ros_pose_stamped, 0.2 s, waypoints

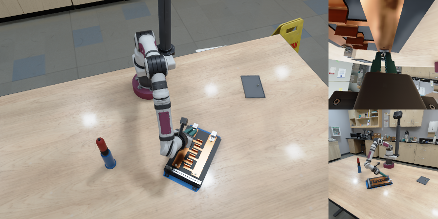R 334 108 40, -50 60 -62, -75 -66 -3, 8. Camera 839 -153 972, -57 15 -81, 29 96 -2
pose: {position: {x: 0.3338, y: 0.1079, z: 0.0398}, orientation: {x: -0.822, y: 0.366, z: 0.392, w: 0.193}}
gripper: {position: 0.0082}

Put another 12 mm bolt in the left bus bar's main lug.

pose: {position: {x: 0.3326, y: 0.1078, z: 0.0399}, orientation: {x: -0.822, y: 0.366, z: 0.392, w: 0.193}}
gripper: {position: 0.0002}
